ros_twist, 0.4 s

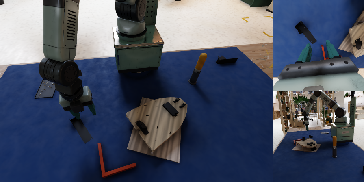R 406 -268 146, -2 6 -100, -12 99 7, 51. Camera 740 -129 633, -65 12 -75, 16 99 2

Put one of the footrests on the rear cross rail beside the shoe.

twist: {linear: {x: -0.084, y: -0.151, z: -0.102}, angular: {x: -0.15, y: -0.07, z: 0.85}}
gripper: {position: 0.055}
